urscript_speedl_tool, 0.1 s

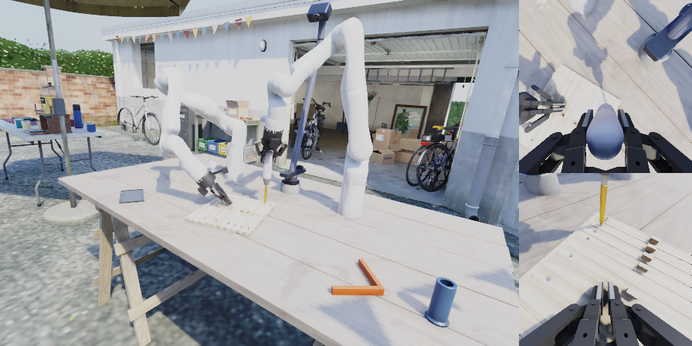R -108 430 1073, 71 70 7, 18 -8 -98, 6. L 51 252 1109, -8 94 34, 98 1 19, 36. Camera 466, 2 27 96, 100 -6 0

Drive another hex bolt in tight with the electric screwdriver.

speedl(in_tool([0.000, 0.000, 0.000, 0.00, 0.00, 0.00]), a=5) # right
rq_move(231) # right
speedl(in_tool([0.000, -0.001, 0.010, 0.00, 0.00, 0.00]), a=5) # left
rq_move(255) # left
